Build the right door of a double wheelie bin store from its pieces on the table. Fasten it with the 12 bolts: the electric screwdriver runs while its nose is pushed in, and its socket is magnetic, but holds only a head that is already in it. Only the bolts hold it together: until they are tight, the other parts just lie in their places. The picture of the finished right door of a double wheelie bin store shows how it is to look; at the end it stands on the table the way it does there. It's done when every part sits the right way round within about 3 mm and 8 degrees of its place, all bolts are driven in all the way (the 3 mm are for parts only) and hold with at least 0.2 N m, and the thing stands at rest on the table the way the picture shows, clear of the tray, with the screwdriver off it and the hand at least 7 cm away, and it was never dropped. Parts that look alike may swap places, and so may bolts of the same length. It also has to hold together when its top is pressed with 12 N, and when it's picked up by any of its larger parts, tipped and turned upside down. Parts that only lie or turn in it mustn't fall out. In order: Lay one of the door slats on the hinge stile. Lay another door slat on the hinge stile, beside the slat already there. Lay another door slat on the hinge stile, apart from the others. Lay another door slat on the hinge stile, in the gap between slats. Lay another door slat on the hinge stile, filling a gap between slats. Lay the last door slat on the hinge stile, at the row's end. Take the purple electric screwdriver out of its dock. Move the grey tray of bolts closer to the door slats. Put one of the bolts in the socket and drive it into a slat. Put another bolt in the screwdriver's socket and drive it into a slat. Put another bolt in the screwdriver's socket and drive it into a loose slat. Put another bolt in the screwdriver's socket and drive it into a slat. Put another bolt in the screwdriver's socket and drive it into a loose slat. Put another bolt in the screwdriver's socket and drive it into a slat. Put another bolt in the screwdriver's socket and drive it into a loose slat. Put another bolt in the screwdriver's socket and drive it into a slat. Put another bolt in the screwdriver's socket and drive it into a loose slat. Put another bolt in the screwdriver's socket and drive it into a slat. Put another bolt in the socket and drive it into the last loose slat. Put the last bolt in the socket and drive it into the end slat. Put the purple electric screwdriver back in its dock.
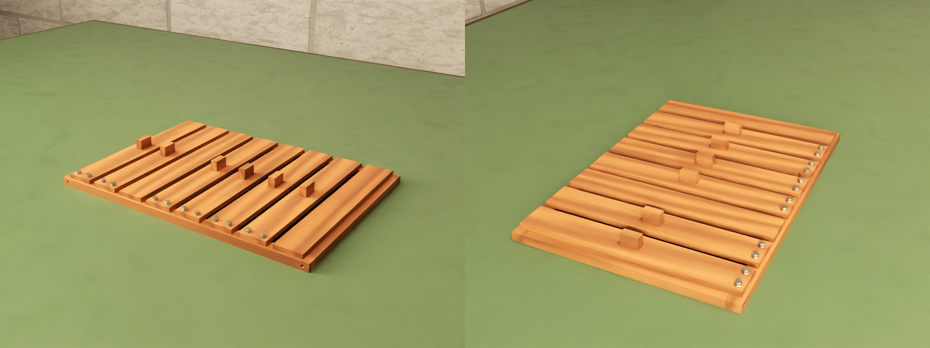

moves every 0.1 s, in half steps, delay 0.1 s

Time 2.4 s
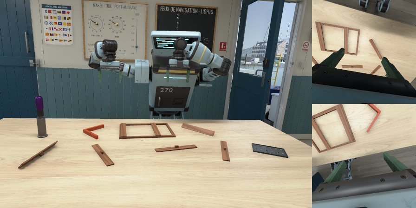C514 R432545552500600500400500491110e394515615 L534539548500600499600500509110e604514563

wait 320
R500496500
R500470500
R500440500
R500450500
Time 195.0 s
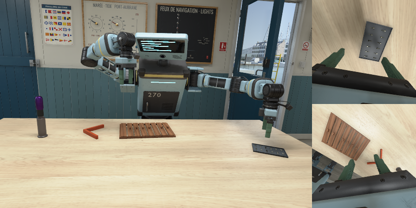C514 R460538504500600500442500419058e403507549 L642592484500600500462500407110e632542560

R401502462501524502500
R399502468499524503500e467512523
R399502472498524501500
R400500479498524501500
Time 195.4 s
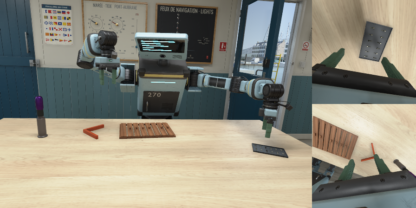C514 R438539496500600500428500430058e396510553 L642592484500600500462500407110e632542560

R401502485500524500500
R399500490500524500500e475508526
R396500494500524500500
R394498497499524503500
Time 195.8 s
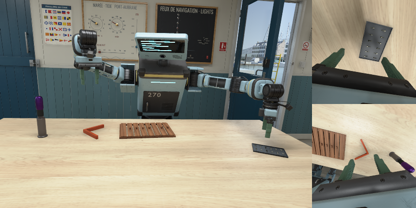C514 R414539493501600500416500446058e388514560 L642592484500600500462500407110e632542560

R392498498499524503500
R394500497500524500500e484502517
R394500499500526500500
R397502500498524501500
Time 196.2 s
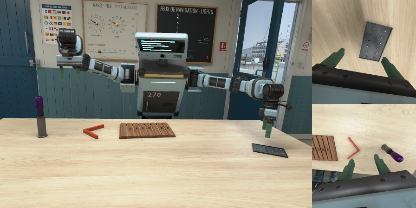C514 R393538493501600500408501460058e385515563 L642592484500600500462500407110e632542560

R396510503501524502500
R396512503501524502500
R399514504499524503500
R400518505498524501500
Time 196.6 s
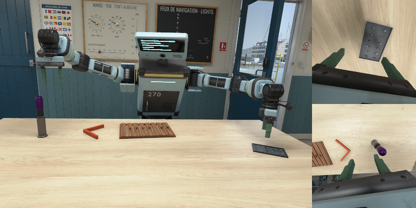C514 R371540494500600500403501478058e384516563 L642592484500600500462500407110e632542560

R406520504498522501500
R435528504501516502500
R467532501
R488522499499502503500
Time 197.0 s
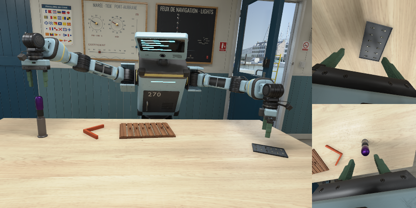C514 R354546495501600500400501491058e387517560 L642592484500600500462500407110e632542560

hold
hold
hold
hold
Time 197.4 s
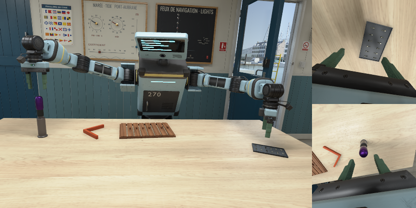C514 R353547495500600500400500492058e386518561 L642592484500600500462500407110e632542560

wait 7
R500508500
R501518502e495504507
R501532502502500499500
R503544501
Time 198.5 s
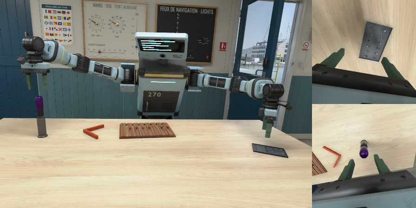C514 R354549495500600500400500491058e385519561 L642592484500600500462500407110e632542560

R504552498
R498558501
R499556503
R501556502
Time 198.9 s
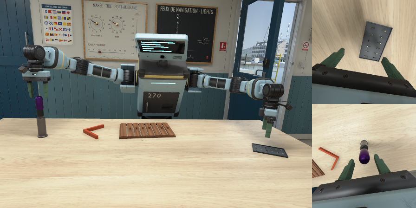C514 R354560495500600500400500492058e382524564 L642592484500600500462500407110e632543560

R500554500
R500554500
R500548500e491512509
R498538501
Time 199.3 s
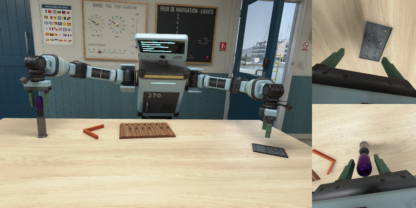C514 R354573495500600501400500492058e378530568 L642592484500600500462500407110e632542560

R500524500
R498512501
hold
R500500500500500500460
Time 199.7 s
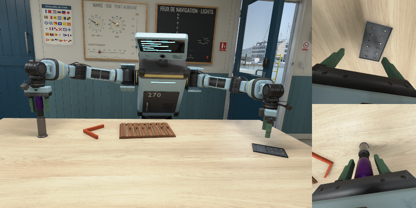C514 R354578495500600500400500492058e378531568 L642592484500600500462500407110e632542560

R500500500500500500460
R500500500500500500460
R500500500500500500462
hold
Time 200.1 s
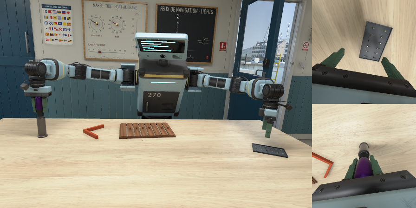C514 R354578495500600500400500492034e378531568 L642592484500600500462500407110e632542560

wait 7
R500496500
R500490500
R500478500
R500464500
R503448501
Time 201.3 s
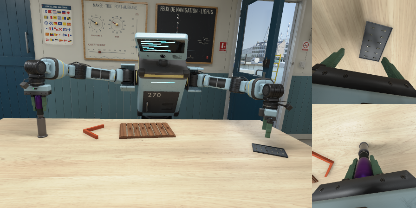C514 R354575495500600501400500492034e378530568 L642592484500600500462500407110e632542560

R504432500
R504426500
R503426501
R502426499
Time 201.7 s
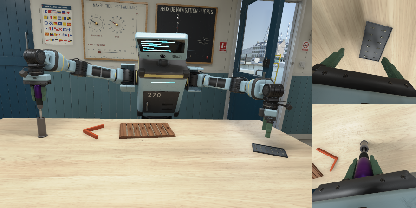C514 R354561495500600500400500492034e380525566 L642592484500600500462500407110e632542560

R500424500
R501432502
R501446502
R502468499
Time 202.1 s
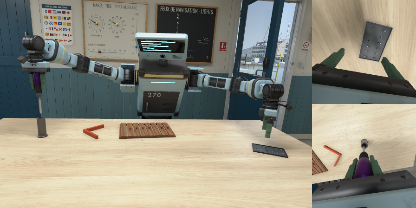C514 R354546496500600500400500492034e385518561 L642592484500600500462500407110e632542560

R502486499
hold
hold
hold
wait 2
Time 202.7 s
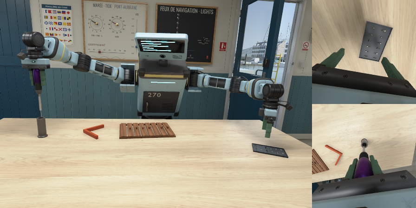C514 R354543496500600500400500492034e388516559 L642592484500600500462500407110e632542560

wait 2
B506500500
B517500500
B527500500
B526500500
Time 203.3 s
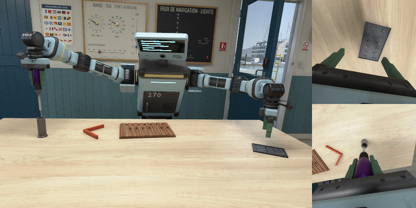C514 R354543494500600500400500492034e388516556 L643591482500600499462500407110e632542557

B515500500
hold
hold
hold
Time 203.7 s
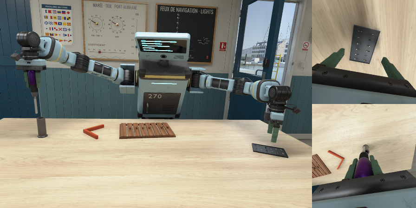C514 R355544485500600501400500492034e389516549 L643592474500600500462500407110e633542550

hold
hold
hold
hold
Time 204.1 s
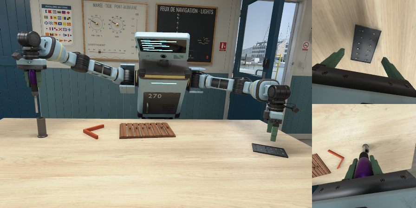C514 R355544486500600500400500492034e389516549 L643592474500600500462500407110e633542550

hold
hold
hold
hold
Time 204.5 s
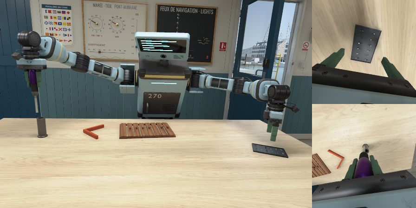C514 R355544486500600500400500492034e389516549 L643592474500600500462500407110e633542550

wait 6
L500508500
L500522500
L502538499
L504550498
L504554498500498500500
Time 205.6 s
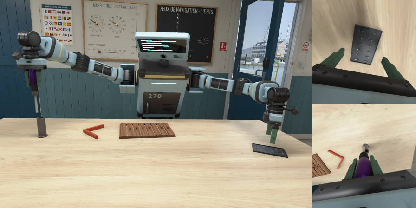C514 R355544486500600500400500492034e389516549 L643596474500600500462500407110e633544550

L502552499
L500544500
L500532500
L500520500
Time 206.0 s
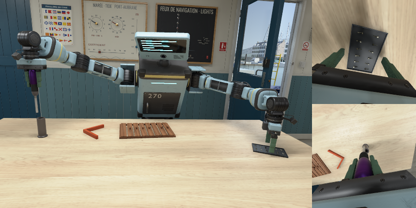C514 R355544486500600500400500492034e389516549 L644608474500600500463500407110e632550550

L500514500
L500508500
L500504500
hold
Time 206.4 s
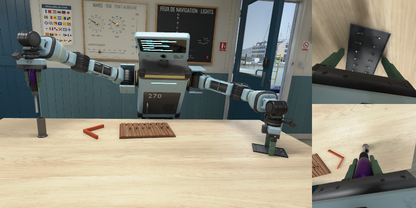C514 R355544486500600500400500492034e389516549 L644611474500600500463500407110e631551550

L500500500500500500460
L500500500500500500460
L500500500500500500460
L500500500500500500460
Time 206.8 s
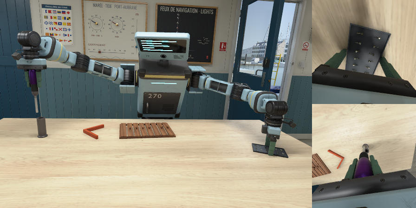C514 R355544486500600500400500492034e389516549 L644611474500600500463500407096e631551550

L500500500500500500490
L500500500500500500490
L500500500500500500490
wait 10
R506498499 L500496500
R523498493500496500500 L500482500
R546498488500492500500 L500464500
R571500489500488500500 L493442504
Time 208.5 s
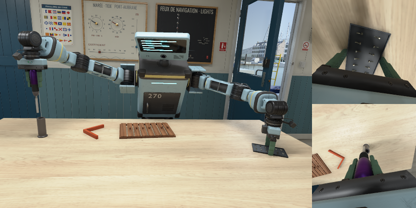C514 R359544484500600500401500490034e387517550 L644609474500600501463501407096e632550550

R589502496500484500500 L480430510498498501500
R598500504499482498500 L461446520498492501500e528478524
R602500512499484498500 L443468529500488500500
R602500521499484498500e487506518 L434484533500486500500
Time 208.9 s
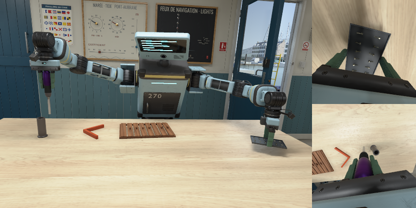C514 R378544484499600500402499478034e383520555 L638599477500600499467500406096e637546555

R599500524501484497500 L434490533501484502500e521500523
R597500530501484497500 L432492534501484502500
R597502534499484498500 L429492533500486500500
R592506541500484500500 L431500537500486500500
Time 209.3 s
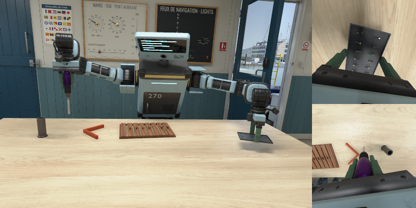C514 R397544488500600500405499468034e381520557 L625598483500600499476499403096e640546558

R591502544502482499500 L430496535501484502500
R591498548502482499500 L431496532501484502500
R587496548501484497500 L430494530500486500500e499498498
R571494543501488497500 L431494532500486500500
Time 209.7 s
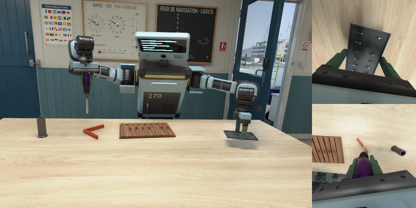C514 R416546497499600500410499457034e381521558 L611598490500600500488500401096e642548560

R549492531500490500500e504488500 L431492532500484500500
R526494516 L431494532501484502500
L433494531501486502500e490500489
R501498502501500497500 L431492532500486500500
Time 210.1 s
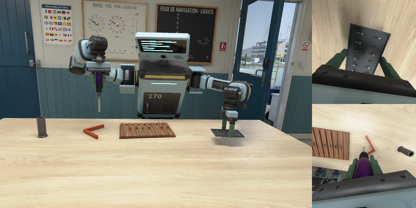C514 R428545504499600500413499450034e381519558 L594598498500600500501500400096e640549559

L431492532500486500500
L433494531500486500500
L433494531500486500500e480500479
L431494532500484500500
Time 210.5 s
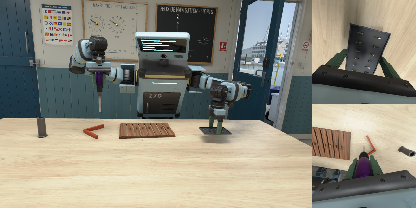C514 R428545504500600500413500450034e381519558 L579598504500600499512499401096e636550555

L429494533501484502500
L432494534501486502500
L434496533500486500500e470500472
L434496533500486500500
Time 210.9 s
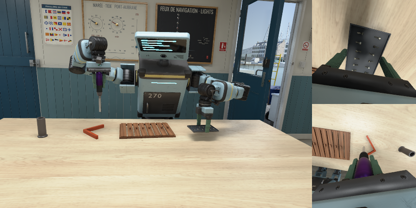C514 R428545504500600500413500450034e381519558 L565598511500600500523500403096e630551549

L432494534500486500500
L432494534500486500500
L435494530500486500500
L445494525500488500500
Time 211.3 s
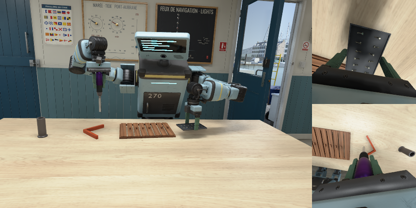C514 R428545504500600500413500450034e381519558 L550598518500600499534499406096e622552542

L460494518500492500500
L480496510
hold
hold
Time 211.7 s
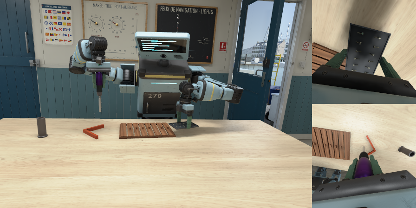C514 R428545504500600500413500450034e381519558 L543598521500600499539499408096e618553540

hold
B499500500
B492503500
B478509500
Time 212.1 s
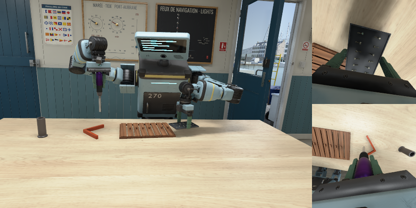C514 R428545504500600500413500450034e381519558 L543599522500600500539500408096e618553540

R501494506 B464515500
B454520499
B450521499
B453520500
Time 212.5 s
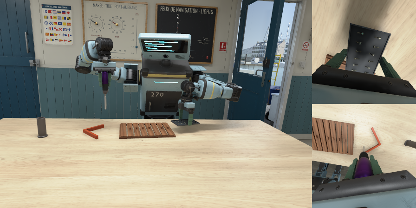C514 R433545521500600500413500450034e386519572 L548598538500600499539499408096e622553554

B462516500
B475510500
L498496496
hold
